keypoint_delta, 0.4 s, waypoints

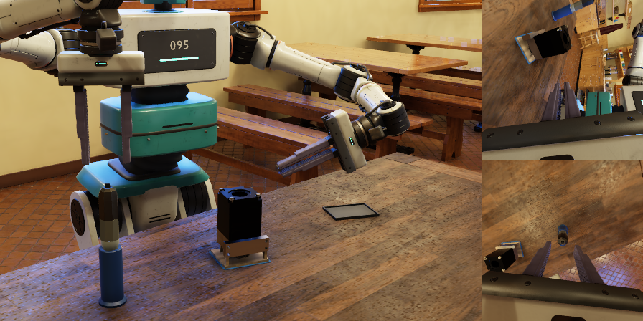R -213 286 976, 0 100 0, -99 0 -16, 52. L 101 401 1294, -90 41 -14, -41 -91 1, 8. Base. Camera 1311, 1 29 96, 100 -2 0

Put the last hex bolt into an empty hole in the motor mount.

R500500500 L473502486499466474489445452 B500500500
